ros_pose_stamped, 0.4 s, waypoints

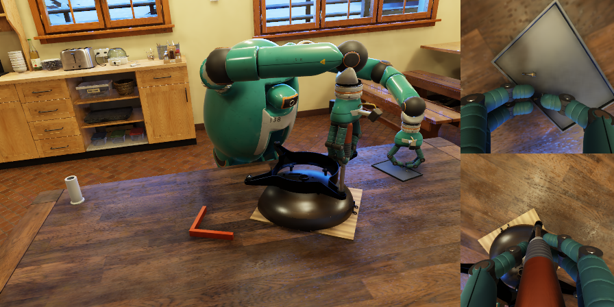R 583 -248 254, 2 0 -100, 0 -100 0, 18, tips 0 -18 145, 12 16 146, -12 18 146. L 519 256 9, 0 0 -100, -85 -52 0, 8, tips 0 13 129, 12 -12 131, -12 -12 130. Base. Camera 1001 -917 614, -73 55 -41, 63 77 -8
right_pose: {position: {x: 0.5827, y: -0.2479, z: 0.2537}, orientation: {x: 1.000, y: 0.002, z: 0.008, w: 0.001}}
right_gripper: {position: 0.0178}
right_thumb: {thumb_x: 0.0000, thumb_y: -0.0182, thumb_z: 0.1454}
right_index: {index_x: 0.0115, index_y: 0.0158, index_z: 0.1460}
right_middle: {middle_x: -0.0115, middle_y: 0.0177, middle_z: 0.1462}
left_pose: {position: {x: 0.5193, y: 0.2562, z: 0.0086}, orientation: {x: 0.872, y: -0.490, z: 0.000, w: 0.002}}
left_gripper: {position: 0.0078}
left_thumb: {thumb_x: 0.0000, thumb_y: 0.0129, thumb_z: 0.1292}
left_index: {index_x: 0.0115, index_y: -0.0120, index_z: 0.1306}
left_middle: {middle_x: -0.0115, middle_y: -0.0122, middle_z: 0.1304}
base: {forward: 0.0000, left: 0.0000, turn_left: 0.000}

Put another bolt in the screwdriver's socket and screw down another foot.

right_pose: {position: {x: 0.5828, y: -0.2481, z: 0.2478}, orientation: {x: 1.000, y: 0.002, z: 0.006, w: 0.001}}
right_gripper: {position: 0.0030}
right_thumb: {thumb_x: 0.0000, thumb_y: 0.0027, thumb_z: 0.1356}
right_index: {index_x: 0.0115, index_y: 0.0008, index_z: 0.1400}
right_middle: {middle_x: -0.0115, middle_y: -0.0018, middle_z: 0.1387}
left_pose: {position: {x: 0.5172, y: 0.2576, z: 0.0075}, orientation: {x: 0.872, y: -0.490, z: -0.001, w: 0.003}}
left_gripper: {position: 0.0095}
left_thumb: {thumb_x: 0.0000, thumb_y: 0.0148, thumb_z: 0.1302}
left_index: {index_x: 0.0115, index_y: -0.0123, index_z: 0.1307}
left_middle: {middle_x: -0.0115, middle_y: -0.0125, middle_z: 0.1306}
base: {forward: -0.0002, left: 0.0001, turn_left: 0.000}
